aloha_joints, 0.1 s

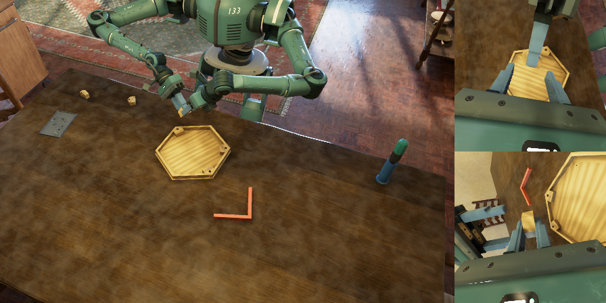R joints 82 45 -95 122 51 -33 -70, 449 -1 222, 42 71 -56, -5 -60 -80, 19. L joints 79 39 -74 100 -75 69 -59, 458 37 250, -5 -61 -79, -91 36 -22, 58. Torso joints 393. Base. Camera 1258 502 1111, -59 -24 -77, -38 92 0
[1.378, 0.676, -1.298, 1.743, -1.310, 1.208, -1.026, 0.52, 1.438, 0.794, -1.666, 2.136, 0.892, -0.572, -1.226, 0.17, 0.393, 0.000, 0.000, 0.000]

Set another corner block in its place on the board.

[1.368, 0.663, -1.307, 1.742, -1.326, 1.193, -1.021, 0.47, 1.439, 0.794, -1.666, 2.136, 0.892, -0.571, -1.226, 0.00, 0.393, 0.000, 0.000, 0.000]
